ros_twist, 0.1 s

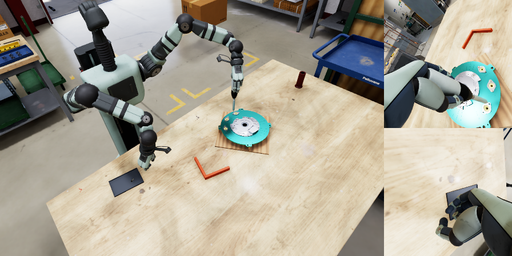R 473 -97 94, -35 42 -84, 14 -86 -49, 4, tips 14 27 91, 15 51 92, 5 37 62, -9 34 55. L 484 446 229, 1 -4 -100, -81 59 -3, 27, tips 12 -19 105, 19 -59 105, 5 -59 106, -9 -37 47. Base. Camera 1124 -329 983, -56 41 -72, 65 75 -7

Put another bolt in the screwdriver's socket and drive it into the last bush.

right_twist: {linear: {x: -0.018, y: -0.064, z: -0.033}, angular: {x: -0.49, y: -0.01, z: -0.53}}
right_gripper: {position: 0.005}
right_thumb: {thumb_x: 0.000, thumb_y: 0.000, thumb_z: 0.000}
right_index: {index_x: 0.000, index_y: 0.000, index_z: 0.000}
right_middle: {middle_x: 0.000, middle_y: 0.000, middle_z: 0.000}
right_ring: {ring_x: 0.000, ring_y: 0.000, ring_z: 0.000}
left_twist: {linear: {x: -0.002, y: 0.016, z: -0.035}, angular: {x: 0.04, y: -0.03, z: 0.04}}
left_gripper: {position: 0.012}
left_thumb: {thumb_x: 0.000, thumb_y: 0.000, thumb_z: 0.000}
left_index: {index_x: 0.000, index_y: 0.000, index_z: 0.000}
left_middle: {middle_x: 0.000, middle_y: 0.000, middle_z: 0.000}
left_ring: {ring_x: 0.000, ring_y: 0.000, ring_z: 0.000}
cmd_vel: {linear: {x: 0.000, y: 0.000}, angular: {z: 0.00}}
